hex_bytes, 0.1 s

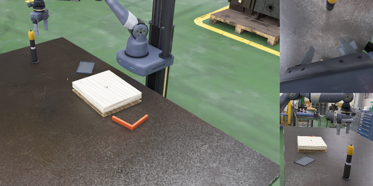R -533 801 1896, 0 100 0, 35 0 94, 80. Base. Camera 1062, 3 54 84, 100 -5 0

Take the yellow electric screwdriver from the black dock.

7F77F87FF8008008004528026E2802
